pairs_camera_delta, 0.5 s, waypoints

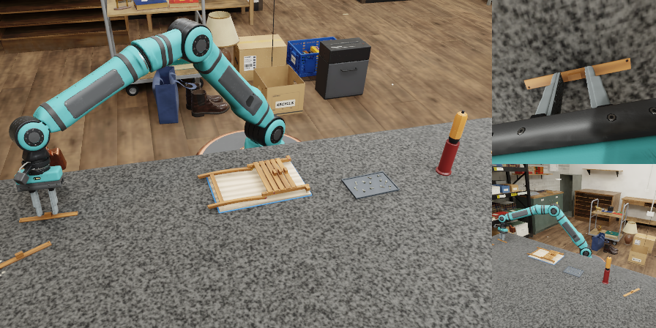R -555 129 1236, 4 93 36, -98 11 -16, 31. Base. Camera 855, 0 -81 -58

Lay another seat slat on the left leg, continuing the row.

position x=+0 y=+5 z=+3 grip=-31 | base forward=+0 left=+0 turn_left=+0.0
